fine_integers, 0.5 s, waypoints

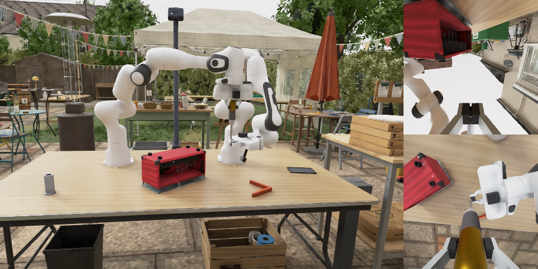R 407 261 1151, -2 0 -100, -11 99 0, 34. L 402 272 956, 35 -94 -5, 94 35 0, 2. Camera 1767 -81 1281, -97 14 -19, 13 99 2
40728,26089,115122,1683,-31149,58,3359,40170,27186,95636,9747,14003,-9222,223

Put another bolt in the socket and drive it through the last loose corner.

40781,25989,113676,1681,-31150,55,2369,40167,27186,95641,9748,14003,-9220,486
